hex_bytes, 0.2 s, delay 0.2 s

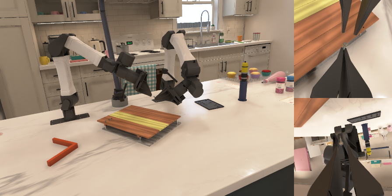R -8 294 987, 86 50 6, -7 1 100, 14. L 29 314 987, -81 58 -6, -7 1 100, 2. Camera 412, -2 30 95, 100 7 0

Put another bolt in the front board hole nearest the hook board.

800800800800800800CF6800800800800800800FFF
